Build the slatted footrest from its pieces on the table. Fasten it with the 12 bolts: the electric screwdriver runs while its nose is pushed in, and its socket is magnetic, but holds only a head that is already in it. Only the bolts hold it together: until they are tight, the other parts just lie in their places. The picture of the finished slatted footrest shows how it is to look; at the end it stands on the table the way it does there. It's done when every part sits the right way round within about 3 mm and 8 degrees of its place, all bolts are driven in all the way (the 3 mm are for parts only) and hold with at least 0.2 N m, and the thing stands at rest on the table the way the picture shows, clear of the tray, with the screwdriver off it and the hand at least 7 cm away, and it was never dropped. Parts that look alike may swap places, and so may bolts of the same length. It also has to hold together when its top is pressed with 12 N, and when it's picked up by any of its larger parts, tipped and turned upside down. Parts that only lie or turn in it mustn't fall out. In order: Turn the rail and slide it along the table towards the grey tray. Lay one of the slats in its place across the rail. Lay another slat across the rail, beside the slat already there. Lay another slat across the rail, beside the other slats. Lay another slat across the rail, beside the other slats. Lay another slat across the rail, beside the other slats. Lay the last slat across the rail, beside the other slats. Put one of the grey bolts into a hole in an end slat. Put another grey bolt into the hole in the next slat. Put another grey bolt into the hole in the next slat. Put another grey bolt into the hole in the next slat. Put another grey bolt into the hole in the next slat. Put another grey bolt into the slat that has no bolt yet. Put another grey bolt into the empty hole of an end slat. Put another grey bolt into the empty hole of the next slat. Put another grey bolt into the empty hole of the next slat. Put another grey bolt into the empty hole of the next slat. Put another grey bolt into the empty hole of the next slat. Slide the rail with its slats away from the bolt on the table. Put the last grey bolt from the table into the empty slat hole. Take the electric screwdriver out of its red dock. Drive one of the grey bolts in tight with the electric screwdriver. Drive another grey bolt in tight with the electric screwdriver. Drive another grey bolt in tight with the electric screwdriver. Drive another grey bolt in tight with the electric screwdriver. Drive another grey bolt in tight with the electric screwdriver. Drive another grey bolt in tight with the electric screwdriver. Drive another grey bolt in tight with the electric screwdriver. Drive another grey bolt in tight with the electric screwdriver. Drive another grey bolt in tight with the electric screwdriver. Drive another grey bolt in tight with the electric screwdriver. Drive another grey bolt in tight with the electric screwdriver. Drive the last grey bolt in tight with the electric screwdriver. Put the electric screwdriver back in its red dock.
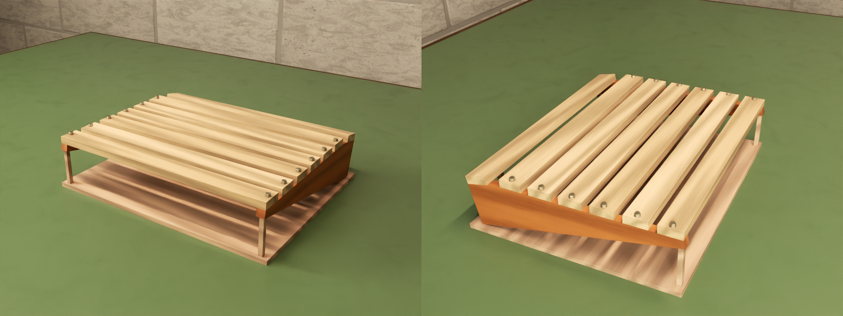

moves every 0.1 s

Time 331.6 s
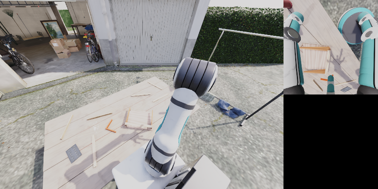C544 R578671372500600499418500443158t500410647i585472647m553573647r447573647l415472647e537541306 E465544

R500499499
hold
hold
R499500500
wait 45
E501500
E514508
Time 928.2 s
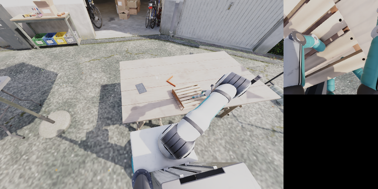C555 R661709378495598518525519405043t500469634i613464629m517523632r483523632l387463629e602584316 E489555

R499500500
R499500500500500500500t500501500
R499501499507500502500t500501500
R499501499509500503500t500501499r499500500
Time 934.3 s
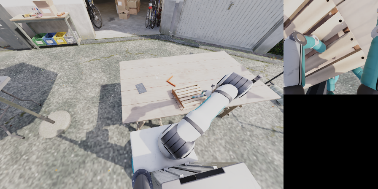C555 R661710379493597525524526406041t500471633i613464629m517523632r483523633l387463629e603584315 E489555

R500500497506500501500
R500499497505500501500
R500499498504500501500t500503498
R500499498504500501500t500503498
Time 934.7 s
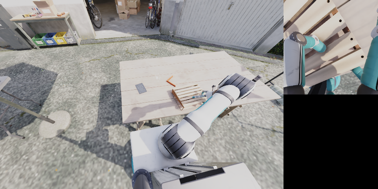C555 R661710379492595531524532408041t500471633i613464629m517523632r483523633l387463629e604583313 E489555

R500500498504500501500
R500500497504500501500r500500499
R500500497504500501500
R500500497503500501500t500503498
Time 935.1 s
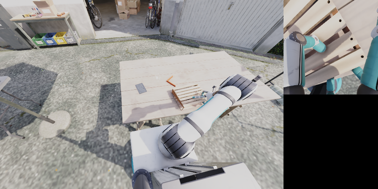C555 R661710379491593536523538410042t500470633i613464629m517523632r483523632l387463629e605584312 E489555

R500500498502500501500r500501500
R500500498502500501500
R500500498502500501500t500504497
hold
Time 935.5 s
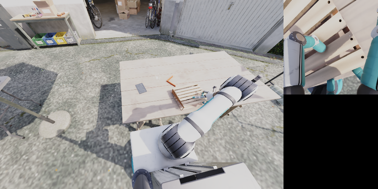C555 R661710379489592539523540411042t500470633i613464629m517523632r483524632l387463629e605584311 E489555

hold
hold
hold
hold
Rt500504497
hold
hold
hold
Rt500505497
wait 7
Rt500506497
hold
hold
hold
hold
hold
R500499497
hold
hold
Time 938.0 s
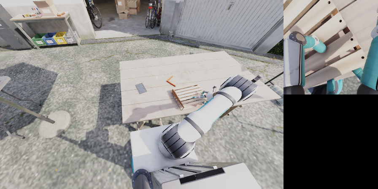C555 R661710379489591539523540411042t500471633i613464629m517523632r483524632l387463629e605584311 E489555

hold
Rt500506497
Rt500506498
hold
R500499497
Rt500505497
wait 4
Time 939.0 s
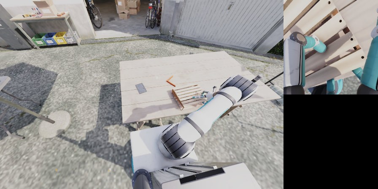C555 R661710379489591539523540411042t500471633i613464629m517523632r483524632l387463629e605584311 E489555

R500499497501500500500
R500499496504500500500
R501498494508500501500
R501497490512500503500t500504497
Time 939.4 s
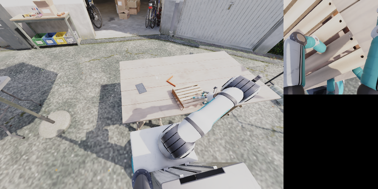C555 R661710378488588546522547415041t500473633i613464629m517523632r483524632l387463629e606584310 E489555

R502496486514500504500t500503497
R504495485512500503500t500498501
R504495486506500502500t500496502
R503491490497500500500
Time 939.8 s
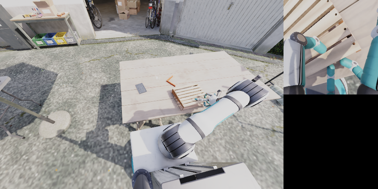C555 R662708374485581557520559422040t500473632i613464629m517523632r483524632l387463629e610584304 E489555

R501486495490500498500
R500485500482499497500
R501488503477498498500
R503492505473498498500
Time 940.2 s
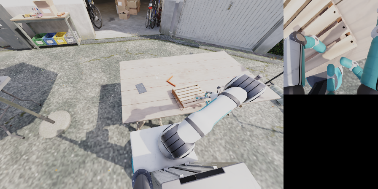C555 R663704372486592537523539411042t500471633i613464629m517523632r483524632l387463629e606580308 E489555

R505495504472499497500
R504499503476499497500
R502502503482499498500
R501506501490500499500
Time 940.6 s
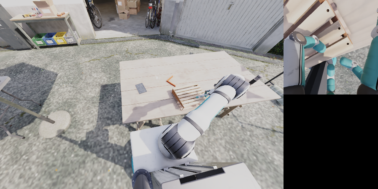C555 R665704373489599502525505403042t500471633i613464629m517523632r483524632l387463629e603588316 E489555

R501508500496500500500
R500507499
R499505499
R498503499
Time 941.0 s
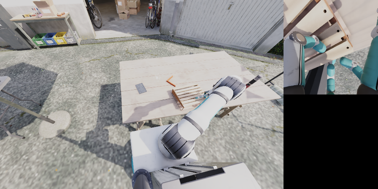C555 R665707372488599500525503403042t500471633i613464629m517523632r483524632l387463629e604592318 E489555

hold
hold
hold
R500498499
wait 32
R500499498
R500499497
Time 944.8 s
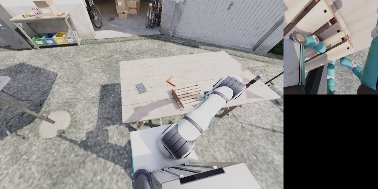C555 R665707372489599500525503403042t500471633i613464629m517523632r483524632l387463629e604592318 E489555

R500499496
R500499496
hold
R500499497
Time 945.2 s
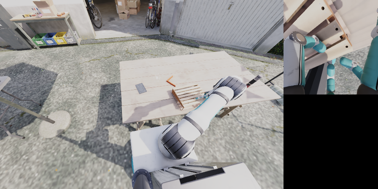C555 R666707371489599500525503403042t500471633i613464629m517523632r483524632l387463629e604591317 E489555

hold
R499499497
hold
R499498498
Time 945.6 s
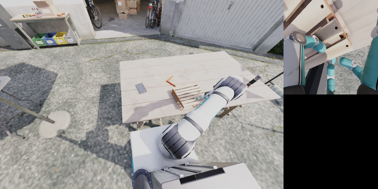C555 R666707371489599500525503403042t500471633i613464629m517523632r483524632l387463629e604591317 E489555

R500498498
hold
R500499498
R499499498
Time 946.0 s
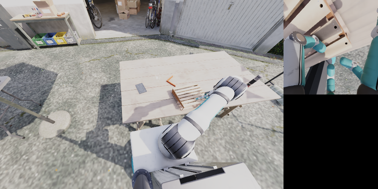C555 R666707370489599500525503403042t500471633i613464629m517523632r483524632l387463629e604591317 E489555

R499499498
R499498498
hold
hold
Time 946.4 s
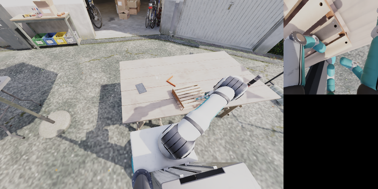C555 R666707370489599500525503403042t500471633i613464629m517523632r483524632l387463629e604591317 E489555

R500499499
hold
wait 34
R499497499
R499495499
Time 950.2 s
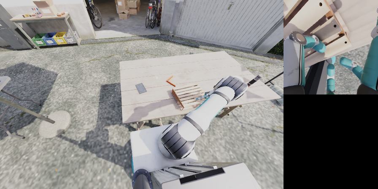C555 R666707370489599500525503403042t500471633i613464629m517523632r483524632l387463629e604591317 E489555

R499493499t500498500m502502500r499501500
R499491499
R497486499500497499500
R493480500500493498500
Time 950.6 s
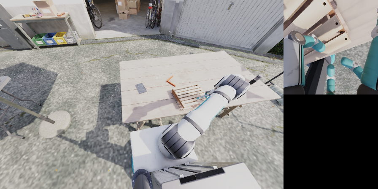C555 R665702370489599500528503404045t500469633i613464629m518525632r482525632l387463629e603588316 E489555

R486475500501485497500
R479471500501476496500
R474469501501471495500
R472470500501470495500
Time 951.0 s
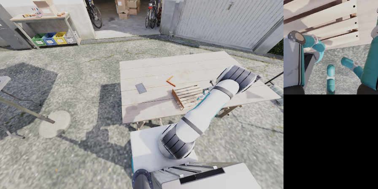C555 R657691371496600499560502420046t500469633i613464629m518525632r482525632l387463629e596574315 E489555

R476476500501474496500
R483484500501481497500
R491491500500490499500
R496496499500496500500
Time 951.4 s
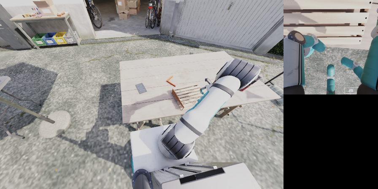C555 R651685371500600499577500436046t500469633i613464629m518525632r482525632l387463629e590565314 E489555

hold
hold
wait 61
R499497499
R499493499
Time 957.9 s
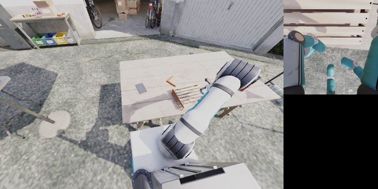C555 R651685371500600500577500436046t500469633i613464629m518525632r482525632l387463629e589565313 E489555

R499487499
R499481499
R499476499
R500474499
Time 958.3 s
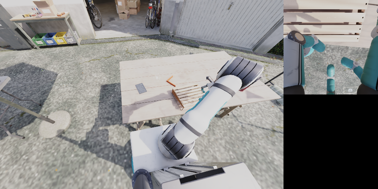C555 R651679371500600500577500436046t500469633i613464629m518525632r482525632l387463629e587561312 E489555

R500477499
R500482499
R499489499
R499494499
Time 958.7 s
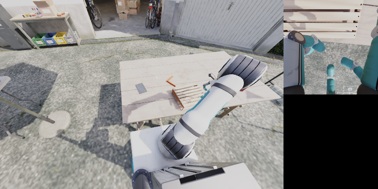C555 R651671371500600500577500436046t500469633i613464629m518525632r482525632l387463629e586559310 E489555

hold
hold
hold
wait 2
B503492500
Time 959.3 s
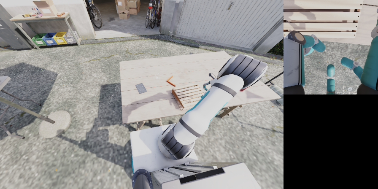C555 R651670371500600500577500436046t500469633i613464629m518525632r482525632l387463629e586558310 E489555

B507478500
B512464500
B514456499
B514456499
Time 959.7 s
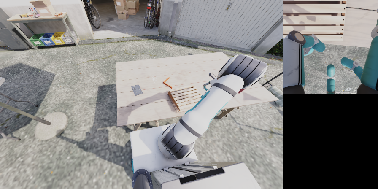C555 R651670371500600500577500436046t500469633i613464629m518525632r482525632l387463629e583559309 E489555

R499499499 B511465500
B506481500
hold
hold
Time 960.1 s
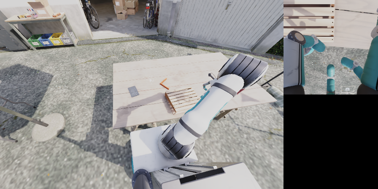C555 R650670371500600500577500436046t500469633i613464629m518525632r482525632l387463629e585558309 E489555

hold
hold
hold
hold
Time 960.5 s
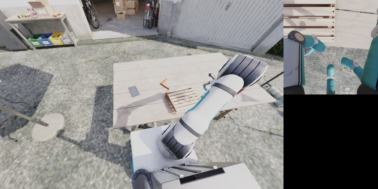C555 R651670371500600499577500436046t500469633i613464629m518525632r482525632l387463629e586559310 E489555

hold
hold
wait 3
R499500499
R499506499e500507500
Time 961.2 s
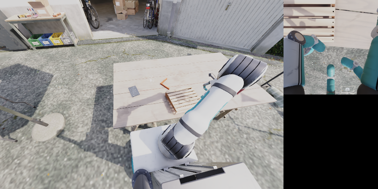C555 R651670371500600500577500436046t500469633i613464629m518525632r482525632l387463629e586559310 E489555

R499514499e500516500
R499521499e500523499
R499525499e499527499
R499528499e499530499
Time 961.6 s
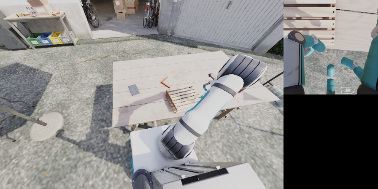C555 R651671371500600500577500436046t500469633i613464629m518525632r482525632l387463629e586559310 E489555

R499529499e499532499
R499526499e498531498
R499521498e497528497
R499514498e497522497
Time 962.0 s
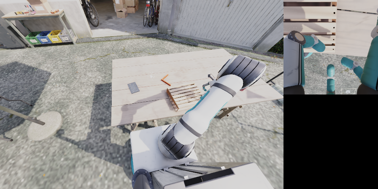C555 R651673371500600499577500436046t500469633i613464629m518525632r482525632l387463629e586559311 E489555

hold
R499500499
hold
hold
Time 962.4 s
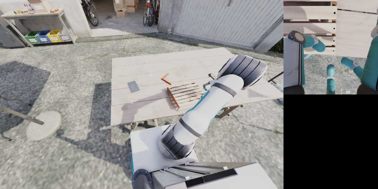C555 R651671371500600500577500436046t500469633i613464629m518525632r482525632l387463629e586559310 E489555

hold
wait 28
R498499499t500501500m499499500r501499500
R493498500500499500500t500504500m497496500r503496500
R485498502500497500500t500508500m495493500r505493500
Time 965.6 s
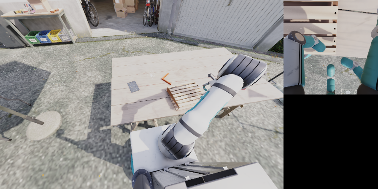C555 R649671371500600499577500437043t500470633i613464629m518524632r483524632l387463629e585558310 E489555

R473498504500496500500t500510500m493491500r506491500
R463499505500494500500t500511500m493490500r507491500
R454498505500492500500t500501499m499499499r500499499
R448497505500492500500t500503498i497501502m498498498r502498498l503501503
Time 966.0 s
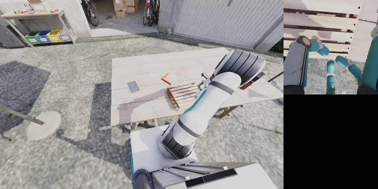C555 R635671374500600499583500444021t500481633i613464629m511515633r489515633l387463629e578553310 E489555

R446497505500492500500t500505497i494502505m497497497r503496497l505502505
R447498505500491500500i494502505m496495498l506502505
R447498506500491501500i494502505l506502505
R447498508500491501500t500502499i494502505r501498499l506502505
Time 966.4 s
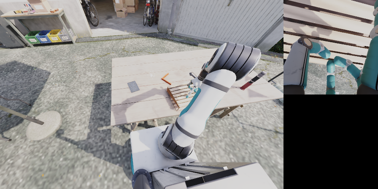C555 R616670376501600499588499453013t500486630i607465633m508512630r492512630l393465634e567547309 E489555

R447498508501491501500t500502500i494502504r501498500l506502505
R447499507501491500500t500502500i494502504m499499500l506502504
R446499507500491500500i494502504m499499500l506502504
R446499507500491501500t500502500i493502504m499498500r501498500l506502504
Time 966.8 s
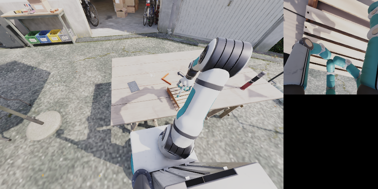C555 R590670381501600500594499467009t500488630i600468639m507510630r492510630l400468640e558543308 E489555

R448499505500491501500t500497503i511496492m502502503r499502503l488496491
R449498505500491501500l485495488
R448499506500491501500m501502502l487496489
R447499508500491501500i507498494
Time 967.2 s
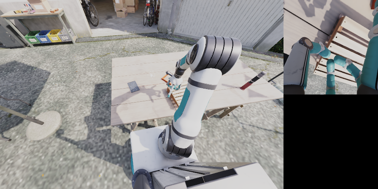C555 R568670384500600499598499480013t500485632i609464632m509512633r492511632l389464631e549541308 E489555

R446499507500491501500
R447498506500491500500
R447498505500492500500
R448498506500491501500
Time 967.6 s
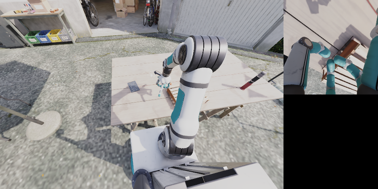C555 R545670387501600499600499493013t500485632i613463629m509512633r492511633l387463629e541541309 E489555

R448498507500491501500
R448497507500491501500
R447497508501491501500
R448498508501491501500
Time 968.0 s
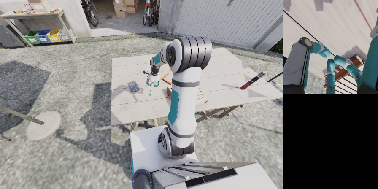C555 R526669390501600499600499505013t500485632i613463629m509512633r492511633l387463629e533543311 E489555

R448498507500491501500
R447499507500492501500
R446499507500492501500
R447499507500491501500
